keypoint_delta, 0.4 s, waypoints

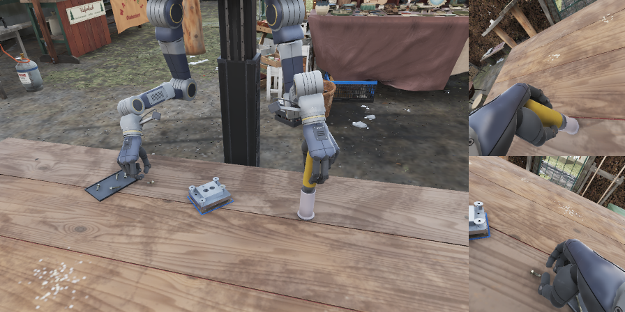R -323 632 887, 27 96 -8, -27 -1 -96, 3, tips 18 34 106, 18 60 107, 6 43 74, -10 41 66, -21 39 59. L 184 517 707, -5 100 3, -26 -4 97, 29, tips 15 -22 124, 23 -65 124, 6 -65 123, -10 -42 57, -21 -42 51. Base. Camera 662, -2 54 84, 100 4 0

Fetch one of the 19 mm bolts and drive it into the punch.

R500500500495501501495501501t500500501i500500501m500500501r500500501l500500501 L500503497506500488499499515t504469490i500506499m500506498r500500500l501501501 B500500500
